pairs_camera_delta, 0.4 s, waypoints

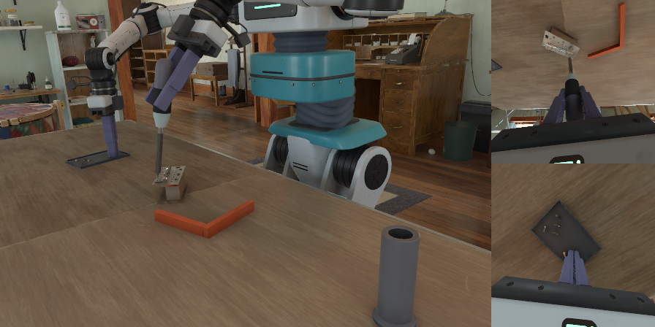R -379 -33 1176, 5 95 30, 7 -31 95, 2. L -165 -119 770, -51 86 -4, 58 31 -75, 34. Base. Camera 323, -5 -95 -30

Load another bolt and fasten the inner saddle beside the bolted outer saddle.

R: position x=+0 y=+1 z=+0 rotation rx=+0.0 ry=+0.0 rz=-0.1 grip=-2 | L: position x=-2 y=+4 z=+1 grip=-34 | base forward=+0 left=+0 turn_left=+0.0
